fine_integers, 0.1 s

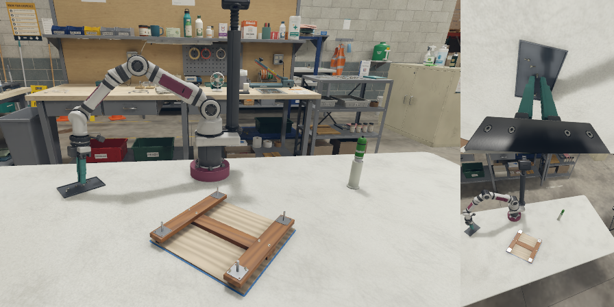R 76 -497 792, 9 -10 -99, 73 69 0, 11. Camera 1093 -66 1278, -92 13 -36, 13 99 2
7571,-49651,79240,11942,27683,-834,1094

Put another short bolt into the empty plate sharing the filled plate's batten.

7415,-49489,79041,11940,27683,-834,1094
